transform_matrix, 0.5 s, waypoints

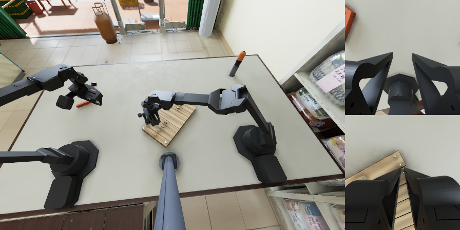R 222 104 38, -13 29 -95, 92 40 0, 6. L 302 342 149, 1 0 -100, -49 -87 -1, 34. Head -6 60. Camera -94 -7 652, 50 -5 -87, -10 -100 0
right matrix: -0.380 0.916 -0.132 0.222 0.869 0.402 0.290 0.104 0.318 -0.004 -0.948 0.038; gripper: 0.006
left matrix: 0.874 -0.486 0.009 0.302 -0.486 -0.874 0.003 0.342 0.006 -0.007 -1.000 0.149; gripper: 0.034
head: -0.099 1.047

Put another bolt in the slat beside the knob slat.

right matrix: -0.382 0.912 -0.150 0.222 0.851 0.410 0.327 0.105 0.360 -0.003 -0.933 0.036; gripper: 0.002
left matrix: 0.873 -0.487 0.007 0.302 -0.487 -0.873 0.004 0.342 0.005 -0.007 -1.000 0.149; gripper: 0.033
